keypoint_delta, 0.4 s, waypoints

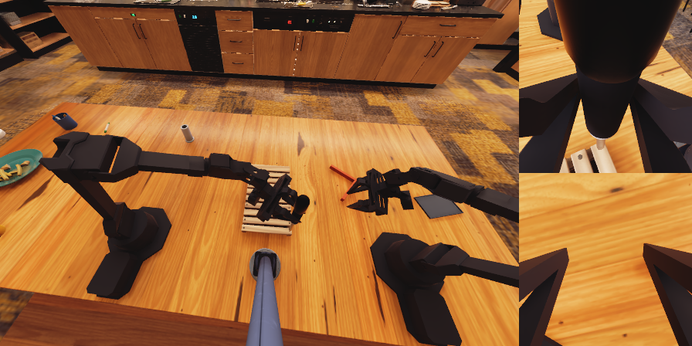R 319 543 279, -41 90 12, 29 1 96, 54. L 113 474 192, 77 47 -44, -50 0 -87, 29. Camera 659, 0 81 59, 100 0 0

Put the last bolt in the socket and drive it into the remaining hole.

R500501499502500505500499496 L500506502502500504498500496
